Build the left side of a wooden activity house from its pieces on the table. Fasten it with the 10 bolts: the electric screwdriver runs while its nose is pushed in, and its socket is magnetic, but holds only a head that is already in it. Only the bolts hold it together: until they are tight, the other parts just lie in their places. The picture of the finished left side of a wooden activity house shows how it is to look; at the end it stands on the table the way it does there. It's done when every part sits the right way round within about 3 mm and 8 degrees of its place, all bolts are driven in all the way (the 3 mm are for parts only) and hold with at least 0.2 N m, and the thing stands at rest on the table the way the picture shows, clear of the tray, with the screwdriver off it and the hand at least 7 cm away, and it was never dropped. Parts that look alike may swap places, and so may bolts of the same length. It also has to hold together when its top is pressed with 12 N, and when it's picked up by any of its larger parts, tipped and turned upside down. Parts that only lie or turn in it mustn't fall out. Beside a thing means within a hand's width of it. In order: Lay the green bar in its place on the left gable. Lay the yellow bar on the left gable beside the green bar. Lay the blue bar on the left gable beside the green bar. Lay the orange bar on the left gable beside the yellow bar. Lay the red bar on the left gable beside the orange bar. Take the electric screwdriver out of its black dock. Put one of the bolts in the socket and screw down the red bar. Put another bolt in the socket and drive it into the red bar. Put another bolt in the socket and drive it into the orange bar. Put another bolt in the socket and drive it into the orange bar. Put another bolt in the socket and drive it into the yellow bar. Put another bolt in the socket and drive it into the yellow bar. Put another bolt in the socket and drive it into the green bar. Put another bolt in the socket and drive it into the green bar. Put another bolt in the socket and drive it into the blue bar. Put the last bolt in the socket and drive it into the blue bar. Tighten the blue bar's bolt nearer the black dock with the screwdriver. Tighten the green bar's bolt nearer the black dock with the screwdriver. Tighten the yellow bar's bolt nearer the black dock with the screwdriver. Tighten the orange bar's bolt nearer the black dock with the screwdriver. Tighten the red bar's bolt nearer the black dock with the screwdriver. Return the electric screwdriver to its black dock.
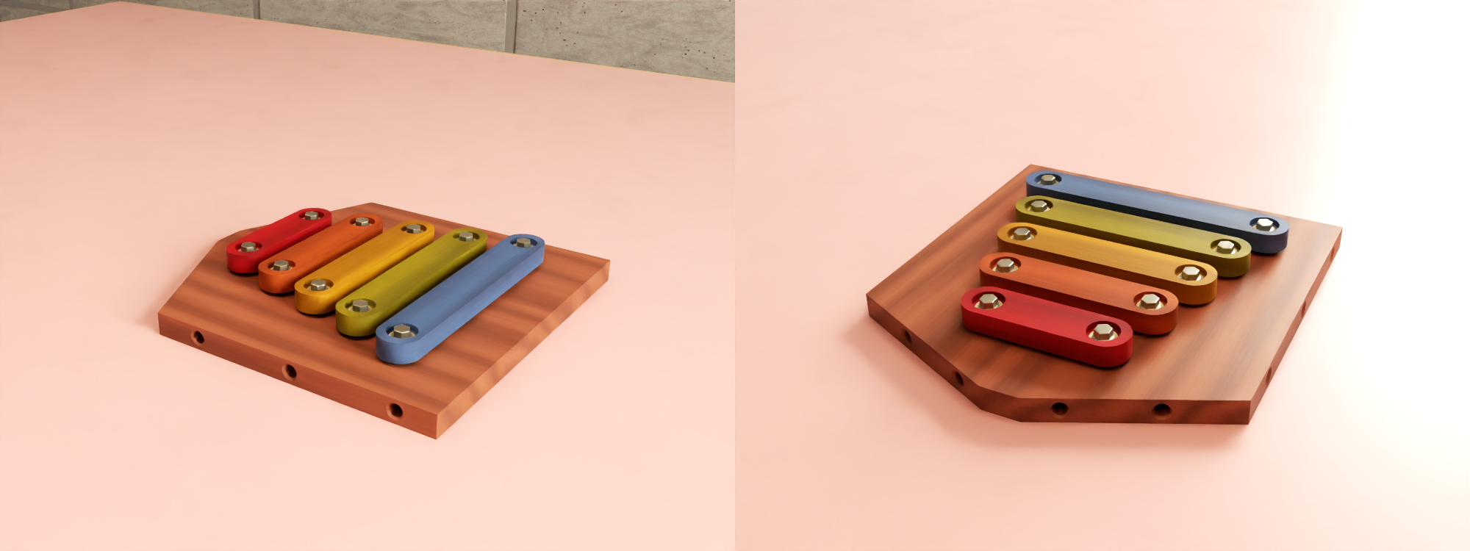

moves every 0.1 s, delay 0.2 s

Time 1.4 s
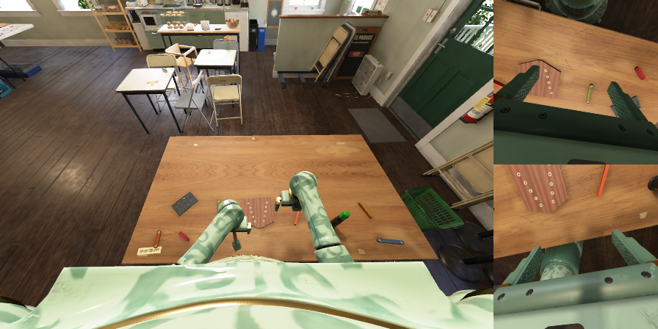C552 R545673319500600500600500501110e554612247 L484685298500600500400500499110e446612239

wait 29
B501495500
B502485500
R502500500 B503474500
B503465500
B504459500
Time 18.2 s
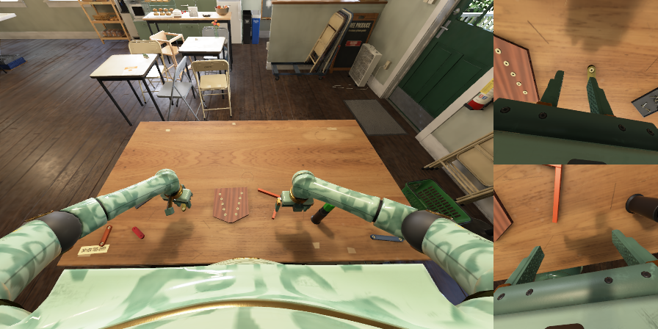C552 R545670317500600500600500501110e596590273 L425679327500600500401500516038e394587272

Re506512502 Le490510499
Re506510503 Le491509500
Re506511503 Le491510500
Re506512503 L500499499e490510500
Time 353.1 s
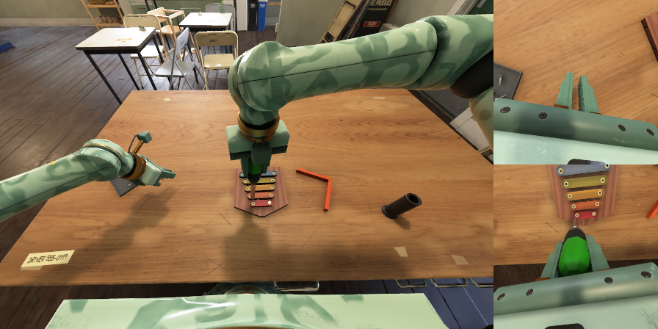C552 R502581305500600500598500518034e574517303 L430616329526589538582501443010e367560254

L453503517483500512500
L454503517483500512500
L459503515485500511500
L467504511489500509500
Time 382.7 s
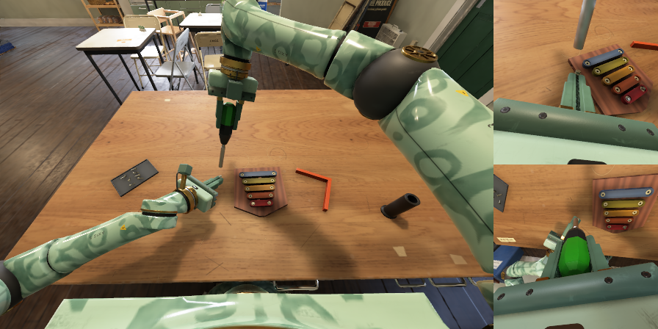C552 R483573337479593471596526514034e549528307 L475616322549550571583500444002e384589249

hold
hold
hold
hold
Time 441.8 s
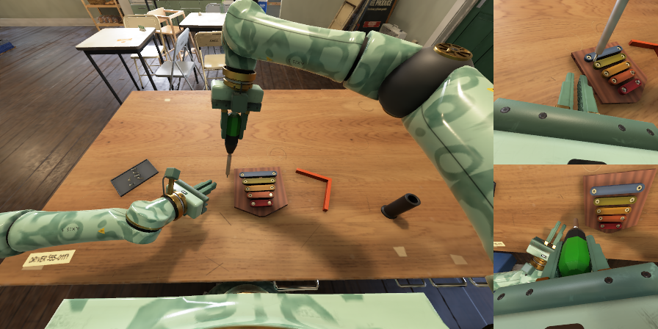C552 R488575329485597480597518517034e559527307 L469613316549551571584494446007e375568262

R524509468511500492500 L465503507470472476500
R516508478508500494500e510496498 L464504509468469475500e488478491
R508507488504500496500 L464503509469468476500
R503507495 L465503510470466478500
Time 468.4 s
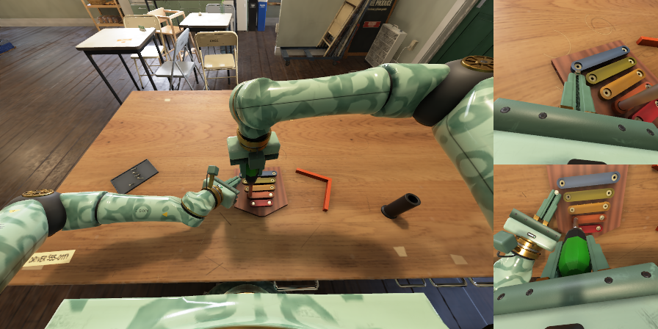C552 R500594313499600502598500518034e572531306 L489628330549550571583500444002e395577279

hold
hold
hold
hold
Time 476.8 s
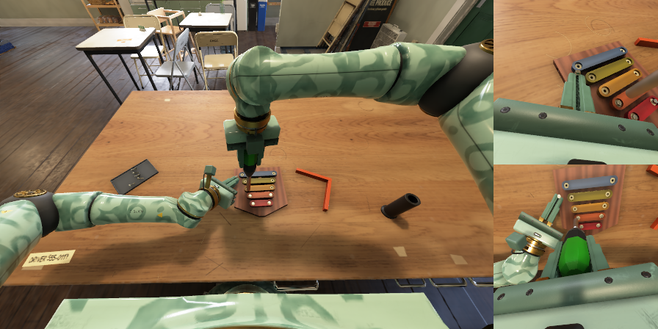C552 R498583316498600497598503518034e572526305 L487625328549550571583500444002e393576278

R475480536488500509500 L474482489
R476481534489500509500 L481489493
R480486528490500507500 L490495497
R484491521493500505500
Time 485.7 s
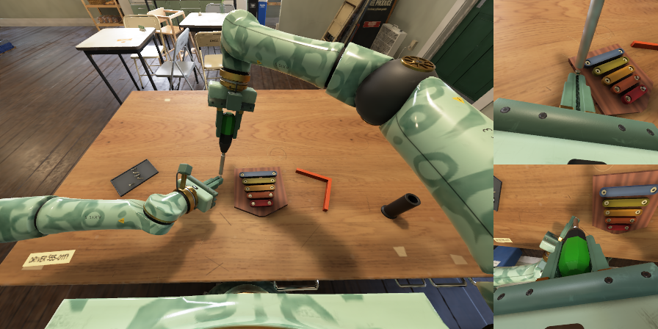C552 R483578334480593470596525515034e552531307 L475616322549550571583500444002e380567271

R499504497
R499505497
R498506497
R499506497
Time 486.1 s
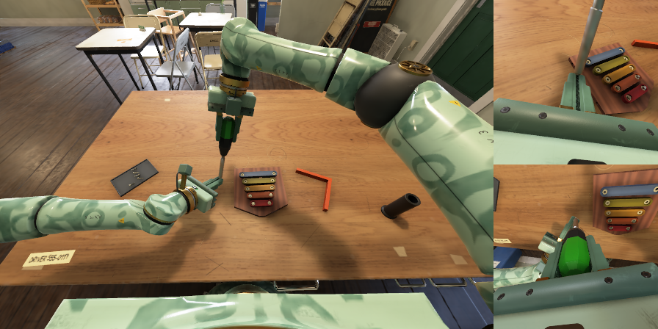C552 R482581333480593470596525515034e552532307 L475616322549551571583499444002e380567271

R499505498
R499505497
R499503497 L501495501
R499501498
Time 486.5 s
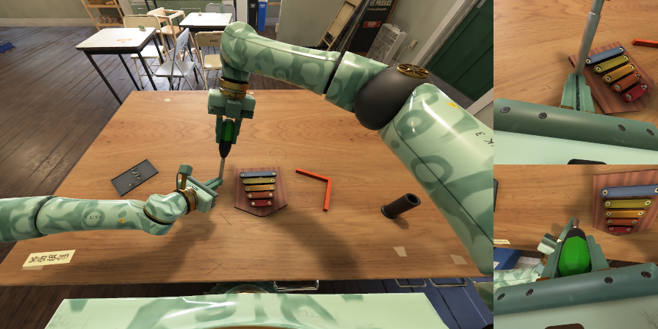C552 R482582332480593470596525515034e552533307 L475616322549551571583499444002e380567271

R500499499
R500498499
R500497500
R500497500
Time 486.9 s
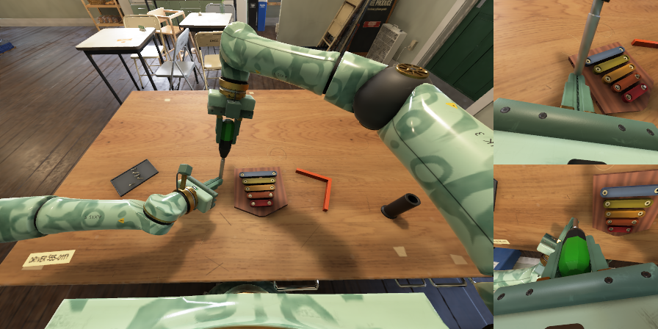C552 R482582333480593470596525515034e552533307 L475616322549551571583499444000e380567271

R500497499
hold
hold
R500499499
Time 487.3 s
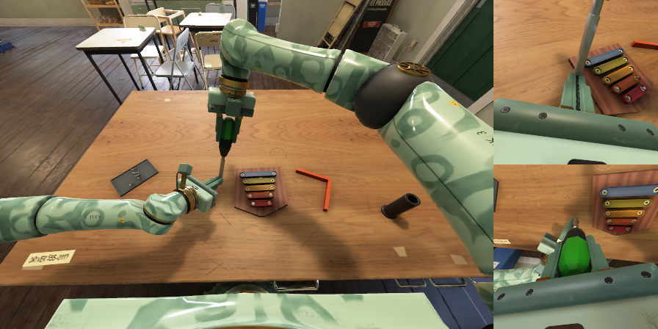C552 R482581333480593471596525515034e552533307 L475616322549551571583500444002e380567271

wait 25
L500500500501500500514
L500500500501500500510
hold
hold
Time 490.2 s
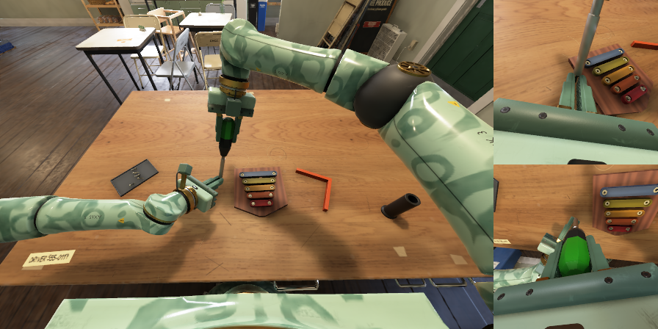C552 R482581333480593470596525515034e552533307 L475615322549550572583500444016e380567271

hold
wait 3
R500497500
R501495500
R502491501 L500499499
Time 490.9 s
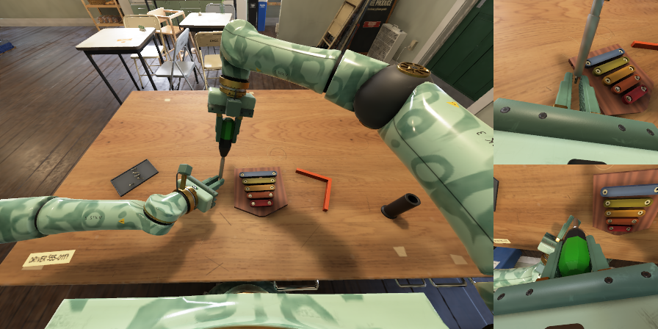C552 R482581333480593470596525515034e552533307 L475616322549550572583500444012e380568270

R505486503 L498497496
R508482503501501500500 L495496491
R517484499504501498500 L490494485499500500500
R527491493507500496500 L485492482497498498496
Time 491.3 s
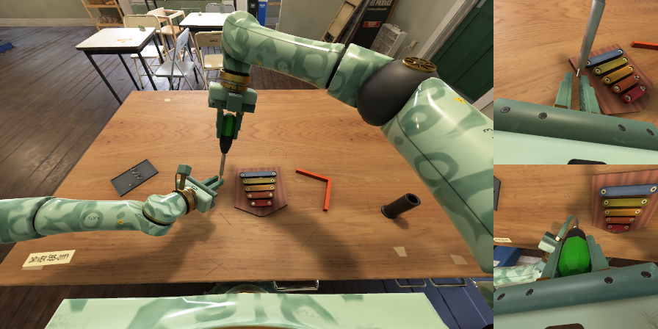C552 R483577334480593470596525515034e552531307 L474615321549550572583500444012e379567270

R538498487509500494500 L477493487491494494500
R545503482510500493500 L469496495483488490500
R549506480511500492500 L462499506475481486500e481472487
R549507480511500492500 L457503513470476484500
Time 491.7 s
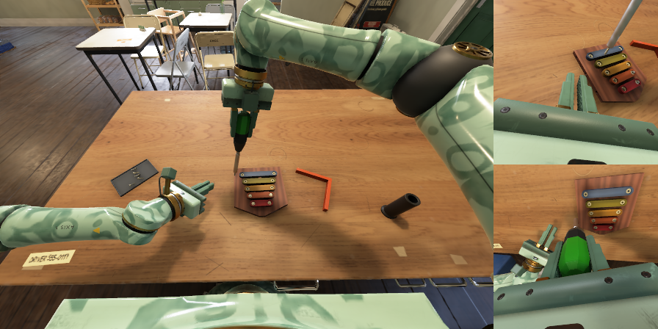C552 R496575331486597481597517516034e564527306 L467613316548554570586490449007e374564264

R544508483510500493500 L454504517468472483500
R537507486508500494500 L453504517468469484500
R525507489505500495500 L452504517468466486500
R514506494503500497500 L452504516470465488500
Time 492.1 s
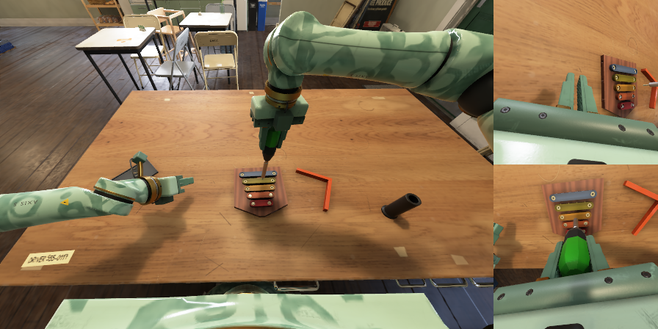C552 R514578323496600497598505518034e584524302 L448613321539571558590457493007e366552258

R506506498 L452504516471463489500
R502506499 L452504515472461491500
R501504499 L453503515474460494500
R500502499e500506501 L454503515476460496500
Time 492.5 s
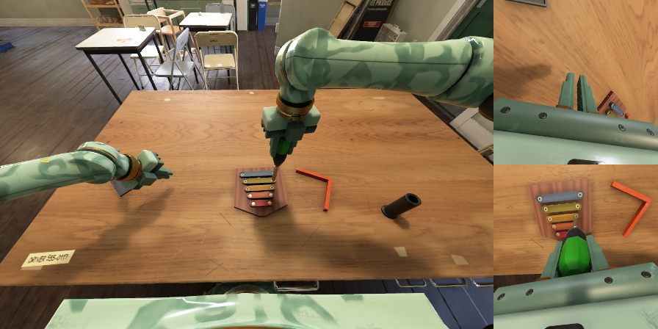C552 R520581321499600501598501518034e590524299 L429615328527587541568452556007e365545257

R500500500 L453504515477458499500e508493520
L453504515478457501500
L454503515480458503500
L457503514483460505500
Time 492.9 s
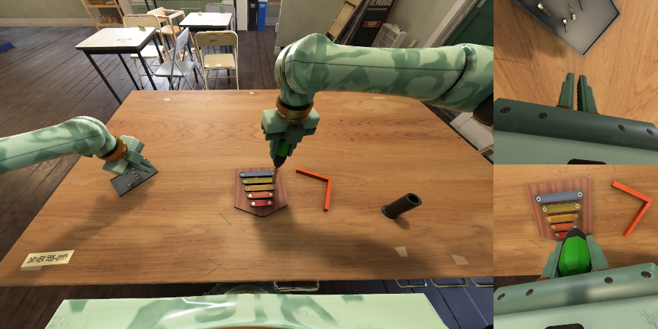C552 R520582321499600501598500518034e590526299 L409617335514597521519477595007e366542262

L465504511487467505500
L475504508491477505500
L486505504495487504500
L495506501
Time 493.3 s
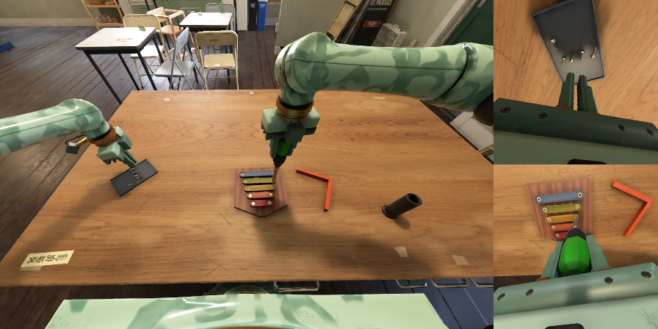C552 R520582321499600501598500518034e590526299 L393618340503600503468498595007e372541271

L499505499
L501503499
L501501499500500500500
hold
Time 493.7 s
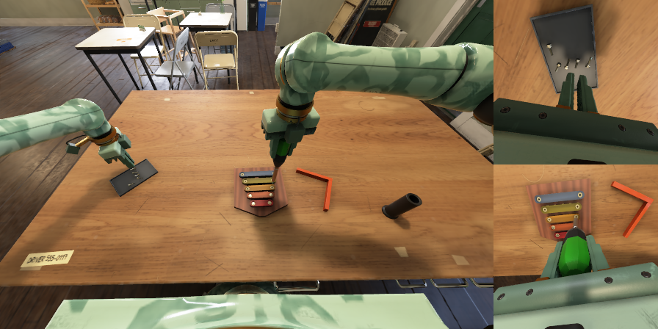C552 R520582321499600501598500518034e590526300 L391620341500600500461500592007e374542274

hold
L500500500
hold
hold
L500499499
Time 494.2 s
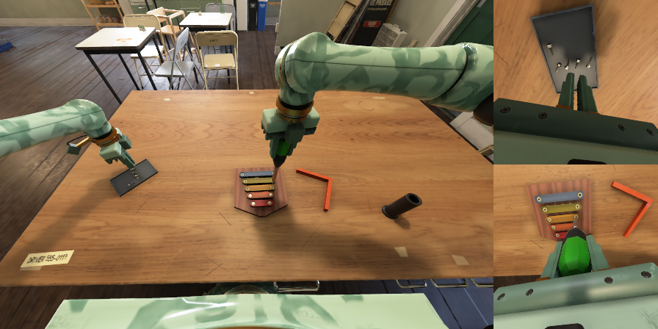C552 R520582321499600501598500518034e590526300 L391621341500600500461500592007e374542274

hold
hold
hold
hold
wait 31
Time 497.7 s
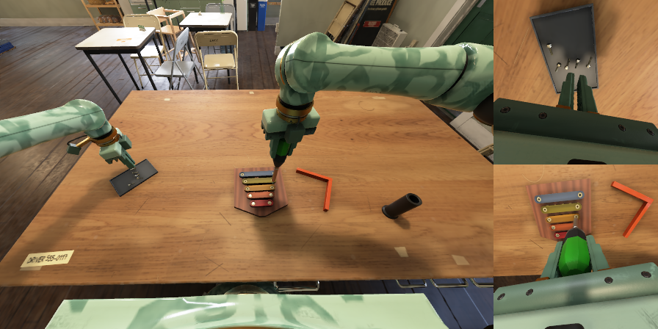C552 R520582321499600501598500518034e590526300 L391621341500600500461500592007e374542274

hold
hold
hold
hold
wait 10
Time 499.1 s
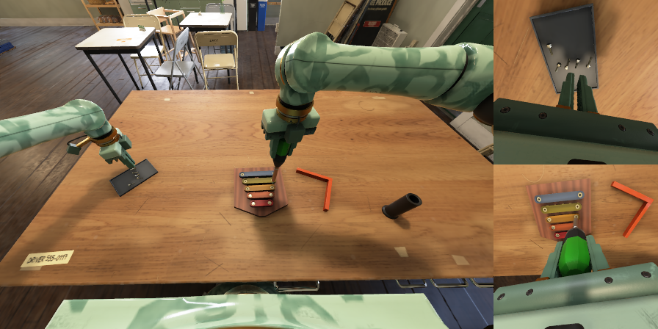C552 R520582321499600501598500518034e590526300 L391621341500600500461500592007e374542274

hold
hold
hold
hold
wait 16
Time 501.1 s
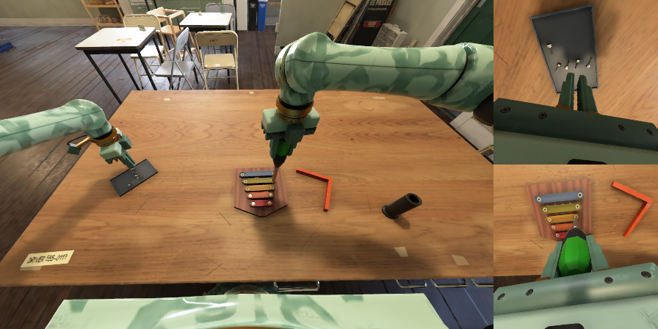C552 R520582321499600501598500518034e590526300 L391621341500600500461500592007e374542274

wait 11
R500499499 L500501499
R500502498 L499505499
R500506498 L499509499
R501511498 L498514499
R501513499 L497517499
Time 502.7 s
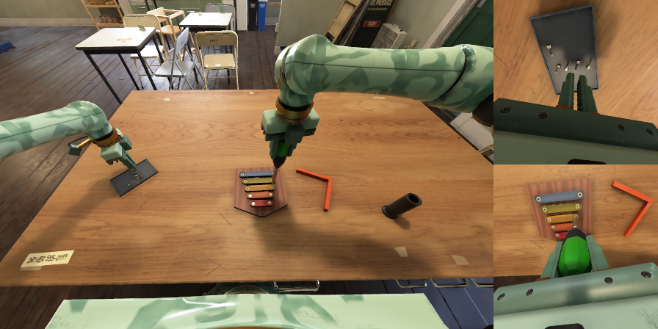C552 R520583321499600501598500518034e590526300 L390622341500600500461500592007e374543274

R501511499 L498516499
R500507499 L499512500
R500504498 L500510500
R500502499 L500508499
